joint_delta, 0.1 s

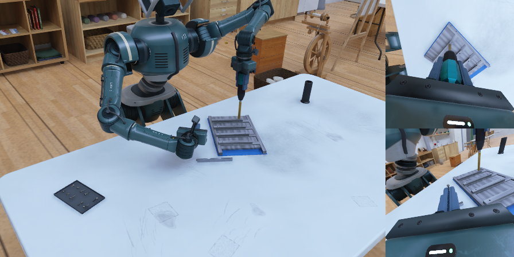R joints 54 34 -69 72 -36 94 -100, 392 -72 854, -64 76 -13, 77 64 2, 2. L joints 134 50 -125 125 -68 77 -30, 357 203 953, 1 1 -100, 100 -7 1, 33. Torso joints 311. Base. Camera 1356 -873 1575, -67 54 -50, 62 79 3

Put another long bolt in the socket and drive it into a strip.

R500500500499500500500498 L497502498501497496499467 B500500500
